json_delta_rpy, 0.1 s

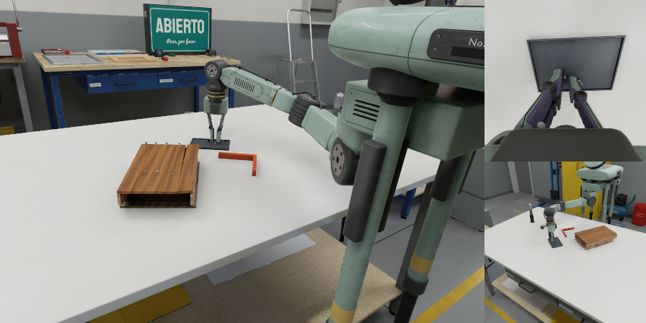R 877 -12 30, 0 0 -100, 61 79 0, 11. Base. Camera -174 598 460, 75 -53 -40, -56 -83 5

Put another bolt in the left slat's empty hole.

{"arm": {"position": {"x": 0.9, "y": -0.5, "z": -3.0}, "rotation": {"roll": 0.0, "pitch": 0.0, "yaw": -0.8}}}
